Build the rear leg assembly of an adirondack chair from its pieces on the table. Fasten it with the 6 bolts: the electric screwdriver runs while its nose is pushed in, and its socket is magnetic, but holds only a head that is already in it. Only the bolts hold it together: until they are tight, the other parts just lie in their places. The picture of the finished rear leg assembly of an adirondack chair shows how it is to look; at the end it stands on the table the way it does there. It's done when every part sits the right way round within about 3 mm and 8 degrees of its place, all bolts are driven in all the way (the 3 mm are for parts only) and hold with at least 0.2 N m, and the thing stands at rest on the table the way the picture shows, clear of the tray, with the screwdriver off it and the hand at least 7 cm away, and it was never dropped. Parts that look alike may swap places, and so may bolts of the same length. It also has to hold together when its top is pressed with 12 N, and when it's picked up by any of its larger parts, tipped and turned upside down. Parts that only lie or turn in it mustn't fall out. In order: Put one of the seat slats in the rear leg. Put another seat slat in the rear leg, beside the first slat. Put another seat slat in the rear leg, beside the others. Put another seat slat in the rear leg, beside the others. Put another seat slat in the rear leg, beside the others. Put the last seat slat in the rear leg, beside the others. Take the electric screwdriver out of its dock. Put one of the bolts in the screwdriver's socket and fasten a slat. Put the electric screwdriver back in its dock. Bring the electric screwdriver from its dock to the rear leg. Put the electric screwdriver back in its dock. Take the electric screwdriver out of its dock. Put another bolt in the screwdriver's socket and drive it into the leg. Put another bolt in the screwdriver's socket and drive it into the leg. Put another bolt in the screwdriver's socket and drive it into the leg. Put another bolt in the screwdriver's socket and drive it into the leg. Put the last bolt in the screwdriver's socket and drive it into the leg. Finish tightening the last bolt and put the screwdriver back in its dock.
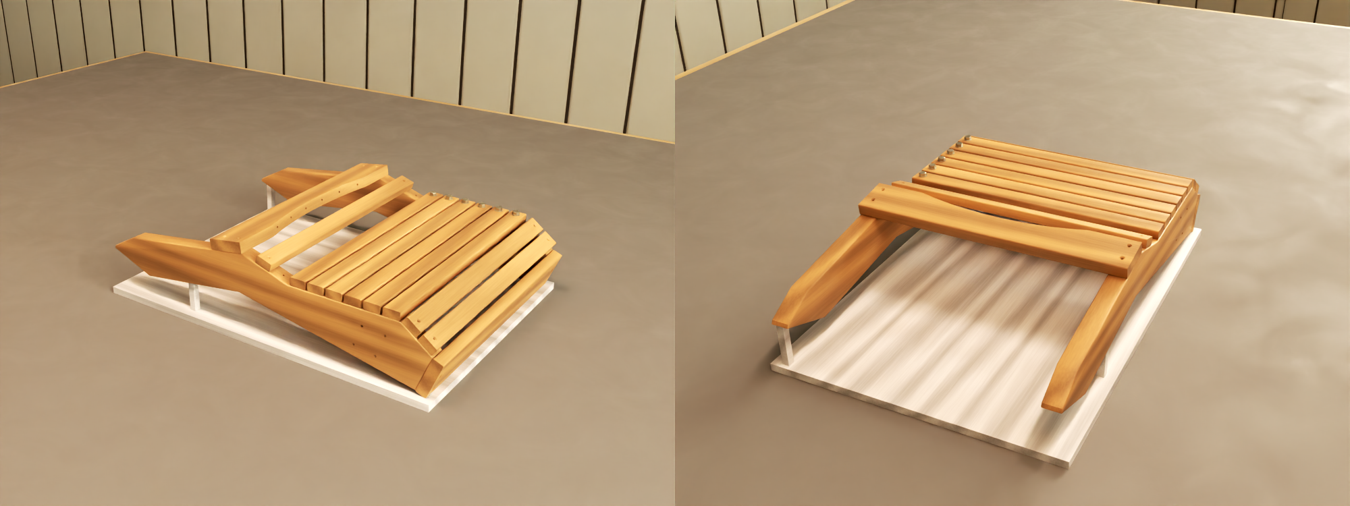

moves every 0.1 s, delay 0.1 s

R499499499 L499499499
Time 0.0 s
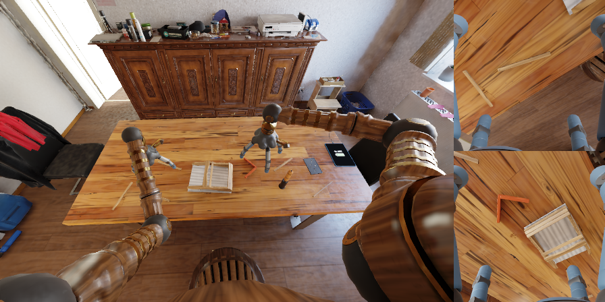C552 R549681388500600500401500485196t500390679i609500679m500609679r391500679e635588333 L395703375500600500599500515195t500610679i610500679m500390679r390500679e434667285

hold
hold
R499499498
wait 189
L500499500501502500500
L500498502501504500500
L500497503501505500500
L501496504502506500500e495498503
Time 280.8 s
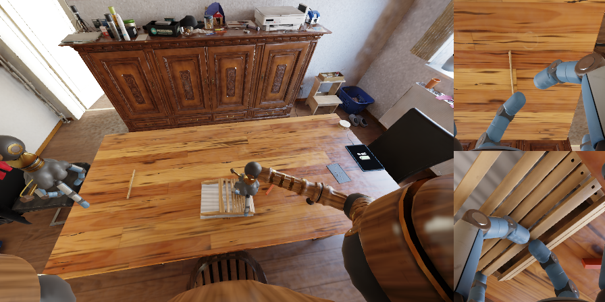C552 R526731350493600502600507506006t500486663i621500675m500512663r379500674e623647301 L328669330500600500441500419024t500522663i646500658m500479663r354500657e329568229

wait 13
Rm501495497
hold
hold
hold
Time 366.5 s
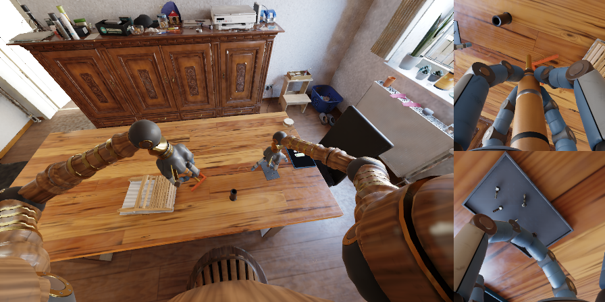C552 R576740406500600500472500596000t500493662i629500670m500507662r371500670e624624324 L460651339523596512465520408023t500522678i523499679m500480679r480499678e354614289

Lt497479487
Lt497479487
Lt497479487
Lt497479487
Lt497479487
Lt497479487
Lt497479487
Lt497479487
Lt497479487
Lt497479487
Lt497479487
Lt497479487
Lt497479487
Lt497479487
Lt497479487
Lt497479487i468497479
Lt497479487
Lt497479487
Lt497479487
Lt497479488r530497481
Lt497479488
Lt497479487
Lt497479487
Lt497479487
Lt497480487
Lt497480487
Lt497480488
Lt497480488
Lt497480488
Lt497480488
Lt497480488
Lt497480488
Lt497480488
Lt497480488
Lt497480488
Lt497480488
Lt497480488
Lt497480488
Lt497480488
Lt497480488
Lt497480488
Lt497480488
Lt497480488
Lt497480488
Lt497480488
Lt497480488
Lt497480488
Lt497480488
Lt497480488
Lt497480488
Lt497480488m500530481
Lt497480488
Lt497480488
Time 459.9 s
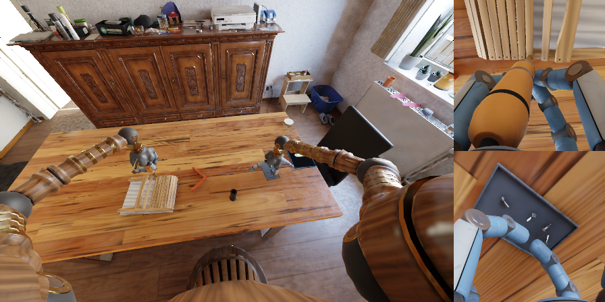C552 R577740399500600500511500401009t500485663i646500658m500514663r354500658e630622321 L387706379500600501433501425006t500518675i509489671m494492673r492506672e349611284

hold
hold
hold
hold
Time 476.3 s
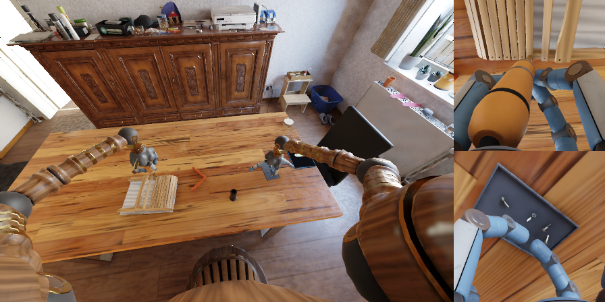C552 R577740399500600500511500401009t500485663i646500658m500514663r354500658e630622322 L387706379500600501433501425006t500518675i509489671m494492673r492506672e349611284

hold
hold
hold
hold
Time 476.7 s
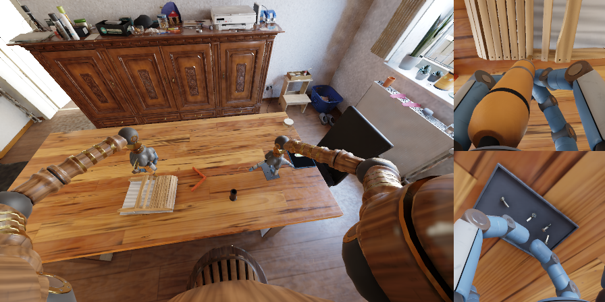C552 R577740399500600500511500401009t500485663i646500658m500514663r354500658e630622322 L387706379500600501433501425006t500518675i509489671m494492673r492506672e349611284

hold
hold
hold
hold
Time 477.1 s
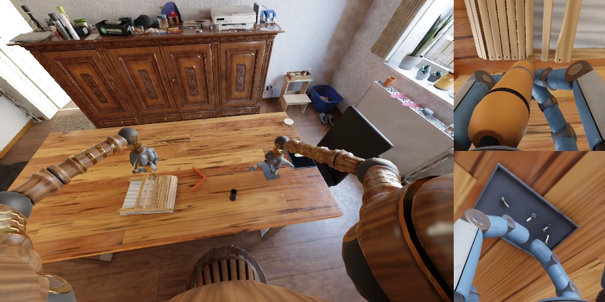C552 R577740399500600500511500401009t500485663i646500658m500514663r354500658e630622322 L387706379500600501433501425006t500518675i509489671m494492673r492506672e349611284

hold
hold
hold
hold
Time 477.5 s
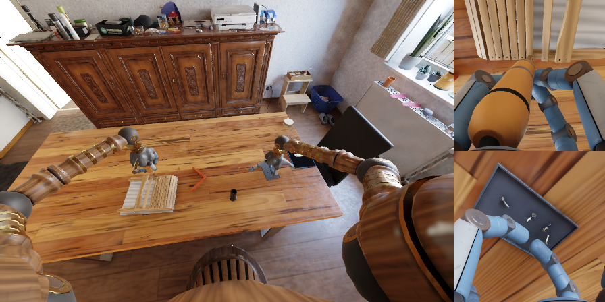C552 R577740399500600500511500401009t500485663i646500658m500514663r354500658e630622322 L387706379500600501433501425006t500518675i509489671m494492673r492506672e349611284

hold
hold
hold
hold
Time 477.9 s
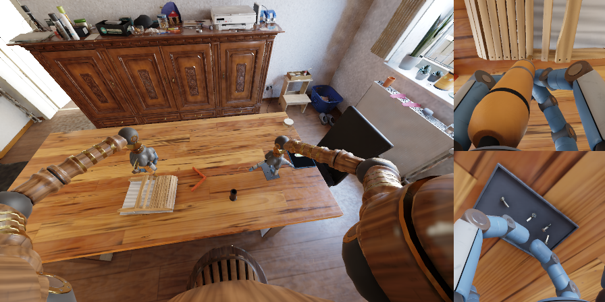C552 R577740399500600500511500401009t500485663i646500658m500514663r354500658e630622322 L387706379500600501433501425006t500518675i509489671m494492673r492506672e349611284

hold
hold
hold
hold
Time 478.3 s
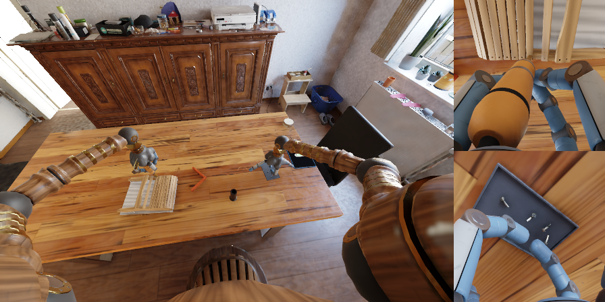C552 R577740399500600500511500401009t500485663i646500658m500514663r354500658e630622322 L387706379500600501433501425006t500518675i509489671m494492673r492506672e349611284

hold
hold
hold
hold
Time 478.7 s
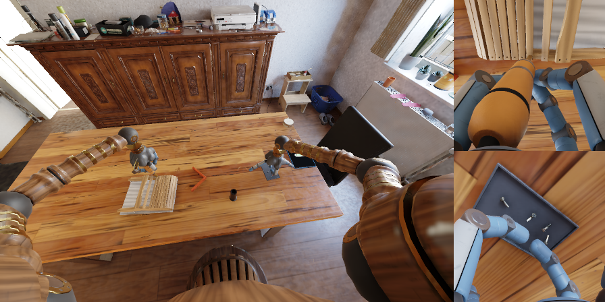C552 R577740399500600500511500401009t500485663i646500658m500514663r354500658e630622322 L387706379500600501433501425006t500518675i509489671m494492673r492506672e349611284

hold
hold
hold
hold
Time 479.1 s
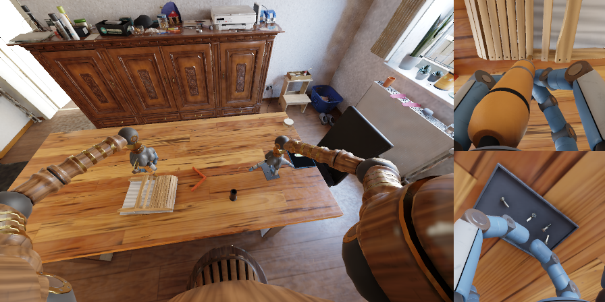C552 R577740399500600500511500401009t500485663i646500658m500514663r354500658e630622322 L387706379500600501433501425006t500518675i509489671m494492673r492506672e349611284

hold
hold
hold
hold
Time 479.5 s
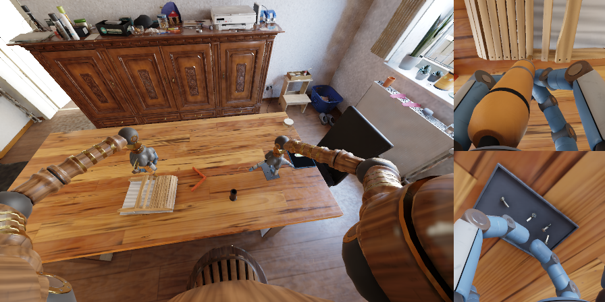C552 R577740399500600500511500401009t500485663i646500658m500514663r354500658e630622322 L387706379500600501433501425006t500518675i509489671m494492673r492506672e349611284

hold
hold
hold
hold
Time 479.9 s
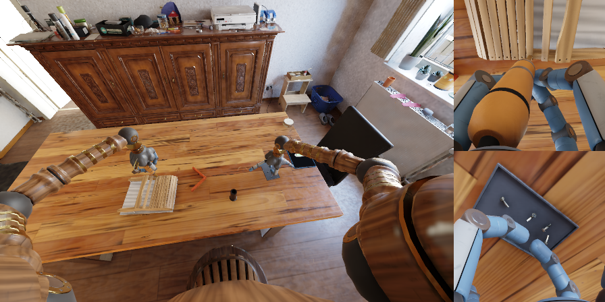C552 R577740399500600500511500401009t500485663i646500658m500514663r354500658e630622322 L387706379500600501433501425006t500518675i509489671m494492673r492506672e349611284

hold
hold
hold
hold
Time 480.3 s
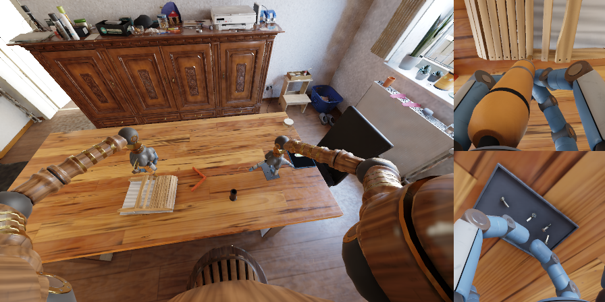C552 R577740399500600500511500401009t500485663i646500658m500514663r354500658e630622322 L387706379500600501433501425006t500518675i509489671m494492673r492506672e349611284

hold
hold
hold
hold
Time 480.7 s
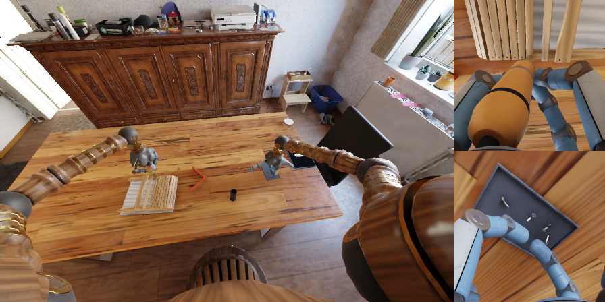C552 R577740399500600500511500401009t500485663i646500658m500514663r354500658e630622322 L387706379500600501433501425006t500518675i509489671m494492673r492506672e349611284

hold
hold
hold
hold
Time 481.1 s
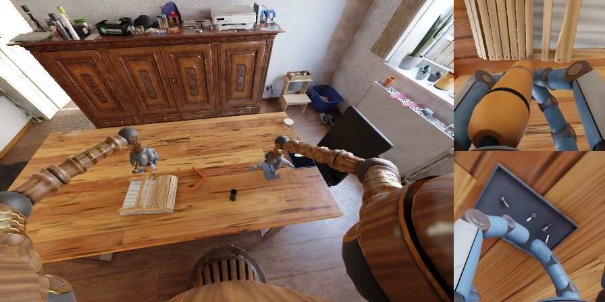C552 R577740399500600500511500401009t500485663i646500658m500514663r354500658e630622322 L387706379500600501433501425006t500518675i509489671m494492673r492506672e349611284

hold
hold
hold
hold
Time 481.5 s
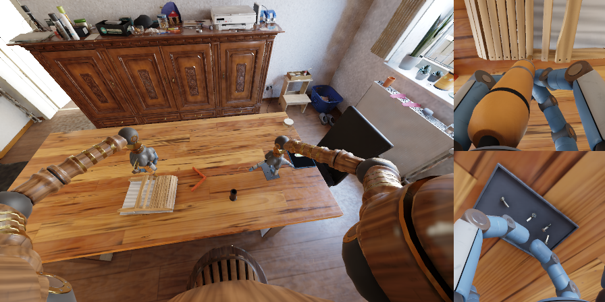C552 R577740399500600500511500401009t500485663i646500658m500514663r354500658e630622322 L387706379500600501433501425006t500518675i509489671m494492673r492506672e349611284

hold
hold
hold
hold
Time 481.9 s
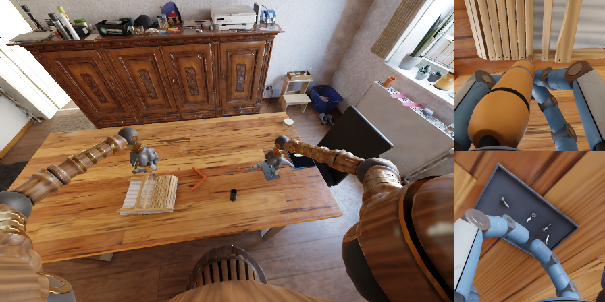C552 R577740399500600500511500401009t500485663i646500658m500514663r354500658e630622322 L387706379500600501433501425006t500518675i509489671m494492673r492506672e349611284

hold
hold
hold
hold
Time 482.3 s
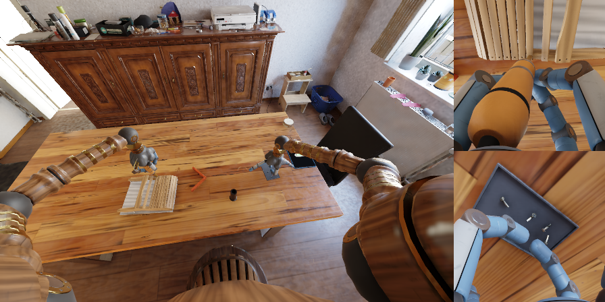C552 R577740399500600500511500401009t500485663i646500658m500514663r354500658e630622322 L387706379500600501433501425006t500518675i509489671m494492673r492506672e349611284

hold
hold
hold
hold
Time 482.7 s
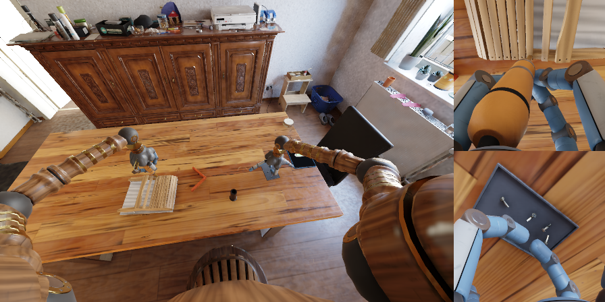C552 R577740399500600500511500401009t500485663i646500658m500514663r354500658e630622322 L387706379500600501433501425006t500518675i509489671m494492673r492506672e349611284

hold
hold
hold
hold
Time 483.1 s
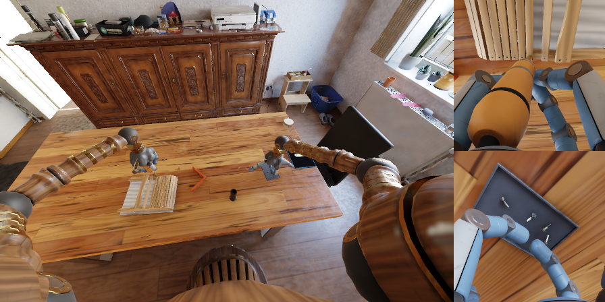C552 R577740399500600500511500401009t500485663i646500658m500514663r354500658e630622322 L387706379500600501433501425006t500518675i509489671m494492673r492506672e349611284

hold
hold
hold
hold
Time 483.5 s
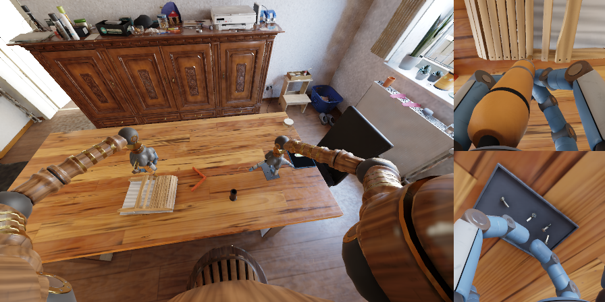C552 R577740399500600500511500401009t500485663i646500658m500514663r354500658e630622322 L387706379500600501433501425006t500518675i509489671m494492673r492506672e349611284

hold
hold
hold
hold
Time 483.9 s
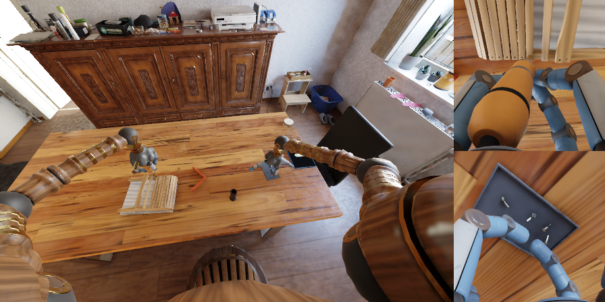C552 R577740399500600500511500401009t500485663i646500658m500514663r354500658e630622322 L387706379500600501433501425006t500518675i509489671m494492673r492506672e349611284

hold
hold
hold
hold
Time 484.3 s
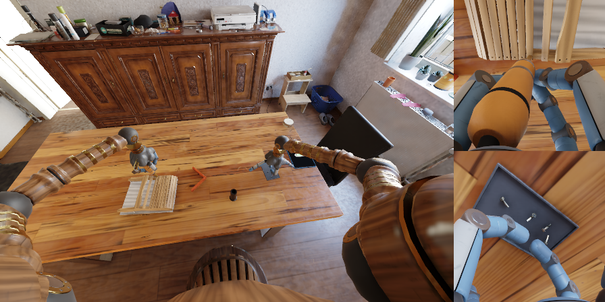C552 R577740399500600500511500401009t500485663i646500658m500514663r354500658e630622322 L387706379500600501433501425006t500518675i509489671m494492673r492506672e349611284

hold
hold
hold
hold
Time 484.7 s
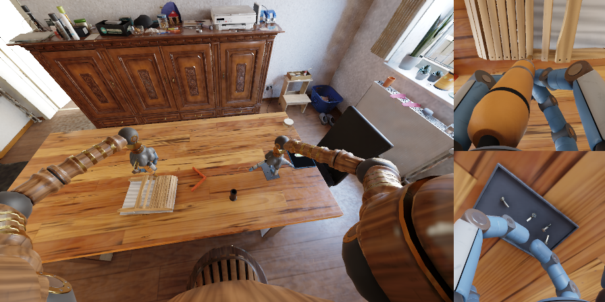C552 R577740399500600500511500401009t500485663i646500658m500514663r354500658e630622322 L387706379500600501433501425006t500518675i509489671m494492673r492506672e349611284

hold
hold
hold
hold
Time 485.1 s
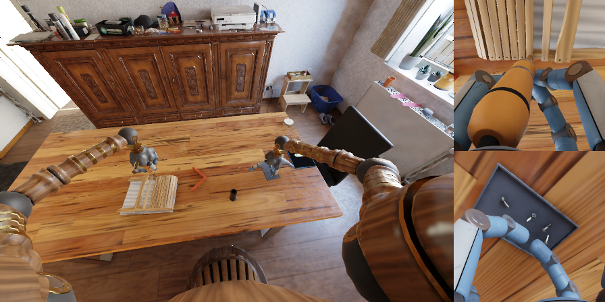C552 R577740399500600500511500401009t500485663i646500658m500514663r354500658e630622322 L387706379500600501433501425006t500518675i509489671m494492673r492506672e349611284

hold
hold
hold
hold
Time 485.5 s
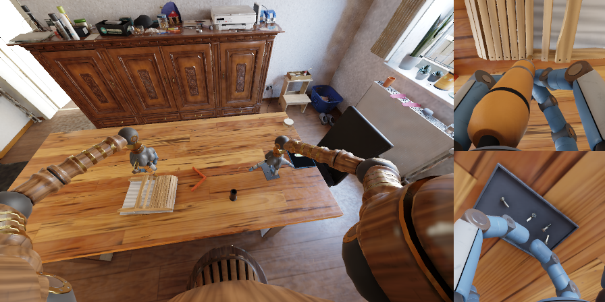C552 R577740399500600500511500401009t500485663i646500658m500514663r354500658e630622322 L387706379500600501433501425006t500518675i509489671m494492673r492506672e349611284

hold
hold
hold
hold
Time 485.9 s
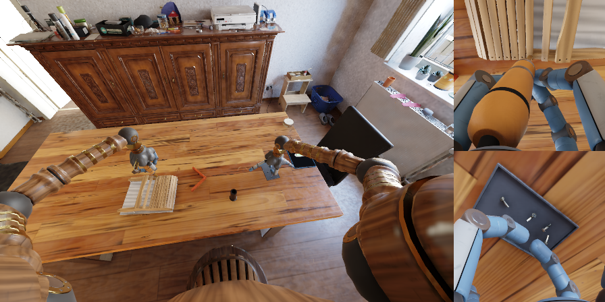C552 R577740399500600500511500401009t500485663i646500658m500514663r354500658e630622322 L387706379500600501433501425006t500518675i509489671m494492673r492506672e349611284

hold
hold
hold
hold
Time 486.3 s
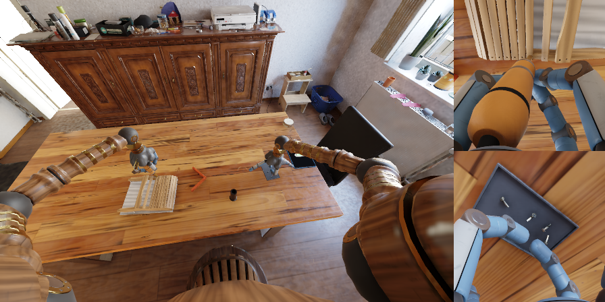C552 R577740399500600500511500401009t500485663i646500658m500514663r354500658e630622322 L387706379500600501433501425006t500518675i509489671m494492673r492506672e349611284

hold
hold
hold
hold
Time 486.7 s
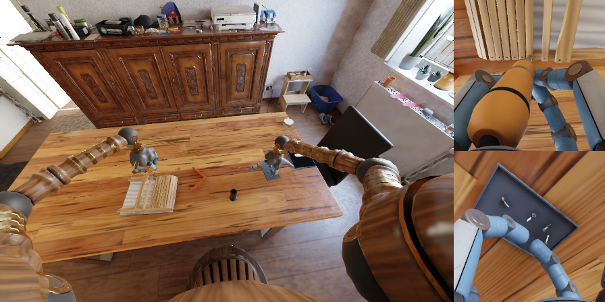C552 R577740399500600500511500401009t500485663i646500658m500514663r354500658e630622322 L387706379500600501433501425006t500518675i509489671m494492673r492506672e349611284

hold
hold
hold
hold
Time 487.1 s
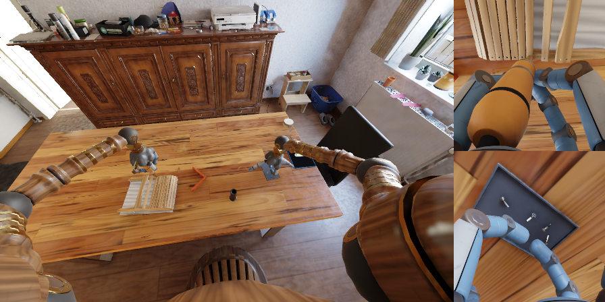C552 R577740399500600500511500401009t500485663i646500658m500514663r354500658e630622322 L387706379500600501433501425006t500518675i509489671m494492673r492506672e349611284

hold
hold
hold
hold
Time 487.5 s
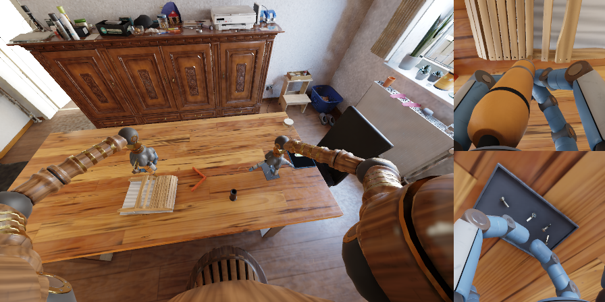C552 R577740399500600500511500401009t500485663i646500658m500514663r354500658e630622322 L387706379500600501433501425006t500518675i509489671m494492673r492506672e349611284

hold
hold
hold
hold
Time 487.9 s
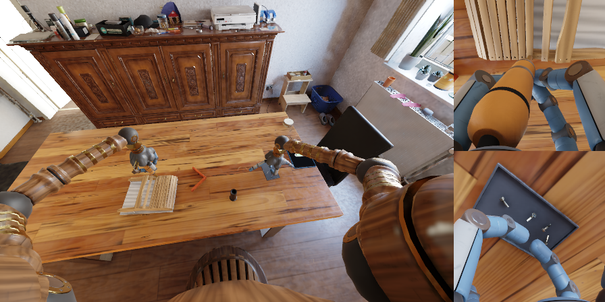C552 R577740399500600500511500401009t500485663i646500658m500514663r354500658e630622322 L387706379500600501433501425006t500518675i509489671m494492673r492506672e349611284

hold
hold
hold
hold
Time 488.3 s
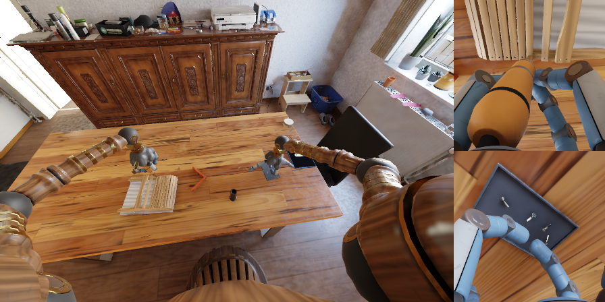C552 R577740399500600500511500401009t500485663i646500658m500514663r354500658e630622322 L387706379500600501433501425006t500518675i509489671m494492673r492506672e349611284

hold
hold
hold
hold
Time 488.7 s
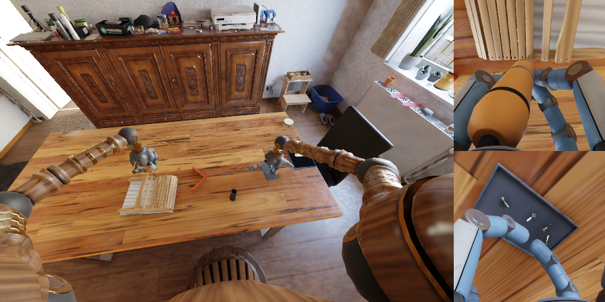C552 R577740399500600500511500401009t500485663i646500658m500514663r354500658e630622322 L387706379500600501433501425006t500518675i509489671m494492673r492506672e349611284

hold
hold
hold
hold
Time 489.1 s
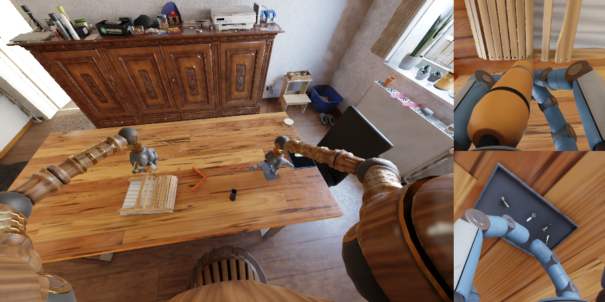C552 R577740399500600500511500401009t500485663i646500658m500514663r354500658e630622322 L387706379500600501433501425006t500518675i509490671m494492673r492506672e349611284

hold
hold
hold
hold
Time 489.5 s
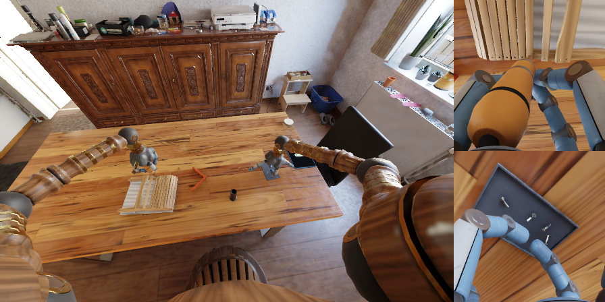C552 R577740399500600500511500401009t500485663i646500658m500514663r354500658e630622322 L387706379500600501433501425006t500518675i509490671m494492673r492506672e349611284

hold
hold
hold
hold
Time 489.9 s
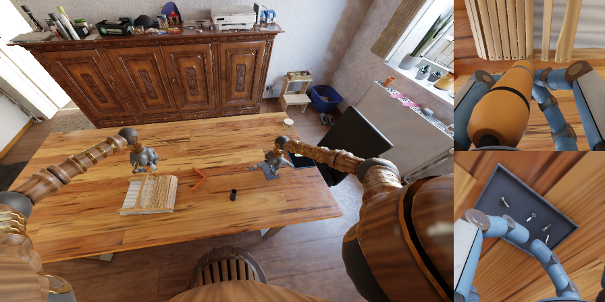C552 R577740399500600500511500401009t500485663i646500658m500514663r354500658e630622322 L387706379500600501433501425006t500518675i509490671m494492673r492506672e349611284

hold
hold
hold
hold
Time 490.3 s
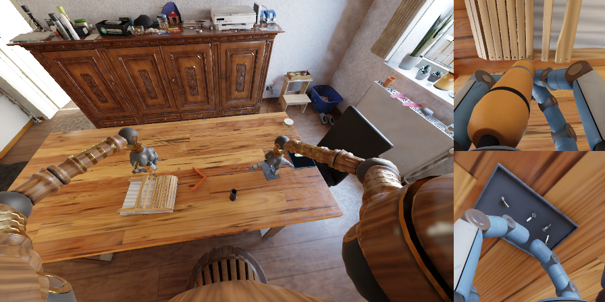C552 R577740399500600500511500401009t500485663i646500658m500514663r354500658e630622322 L387706379500600501433501425006t500518675i509490671m494492673r492506672e349611284

hold
hold
hold
hold
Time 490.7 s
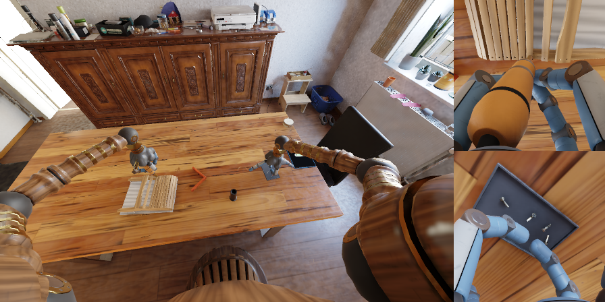C552 R577740399500600500511500401009t500485663i646500658m500514663r354500658e630622322 L387706379500600501433501425006t500518675i509490671m494492673r492506672e349611284

hold
hold
hold
hold
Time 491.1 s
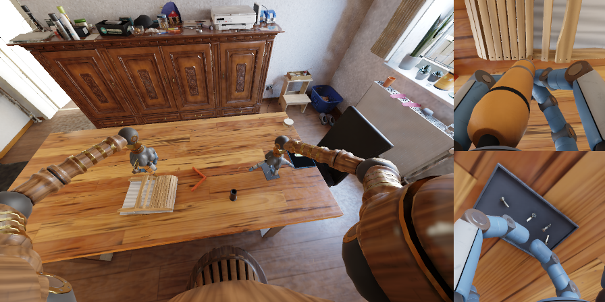C552 R577740399500600500511500401009t500485663i646500658m500514663r354500658e630622322 L387706379500600501433501425006t500518675i509490671m494492673r492506672e349611284

hold
hold
hold
hold
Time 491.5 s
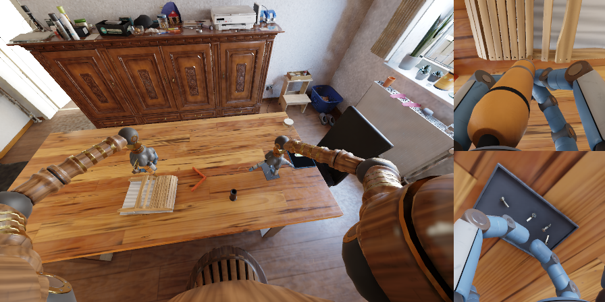C552 R577740399500600500511500401009t500485663i646500658m500514663r354500658e630622322 L387706379500600501433501425006t500518675i509490671m494492673r492506672e349611284

hold
hold
hold
hold
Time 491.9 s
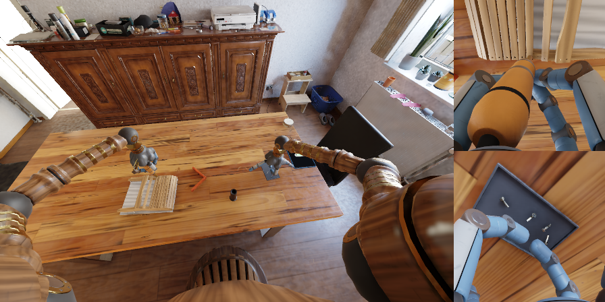C552 R577740399500600500511500401009t500485663i646500658m500514663r354500658e630622322 L387706379500600501433501425006t500518675i509490671m494492673r492506672e349611284

hold
hold
hold
hold
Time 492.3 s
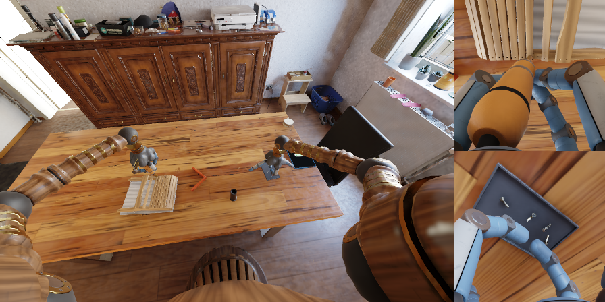C552 R577740399500600500511500401009t500485663i646500658m500514663r354500658e630622322 L387706379500600501433501425006t500518675i509490671m494492673r492506672e349611284

hold
hold
hold
hold
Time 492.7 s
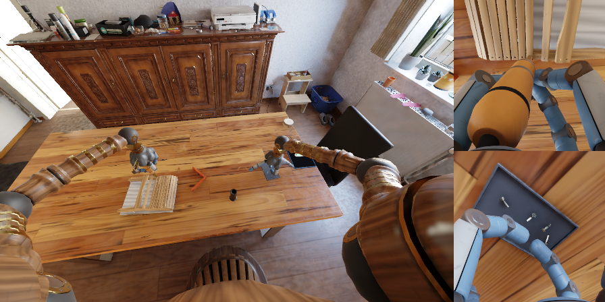C552 R577740399500600500511500401009t500485663i646500658m500514663r354500658e630622322 L387706379500600501433501425006t500518675i509490671m494492673r492506672e349611284

hold
hold
Lt500492496i493510497m506509495r507494496
L500503498t500494498i496510499m506507497r505494498
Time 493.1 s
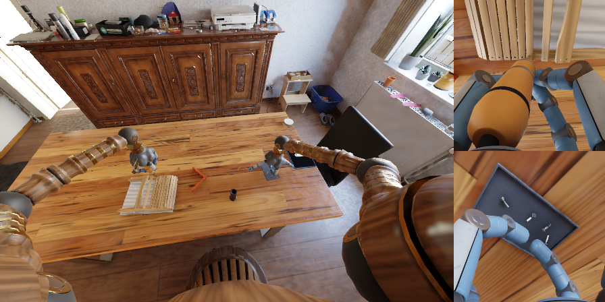C552 R577740399500600500511500401009t500485663i646500658m500514663r354500658e630622322 L387706379500600501433501425006t500518675i509490671m494492673r492506672e349611284

L500502499500501500500t500495498i497510499m506505497r503494498
L501502499501501499500i497510499m505505497r503494499
L500501499t500495498i496508499m505505497
L500501499501500500500t500496498i497507499r502495499
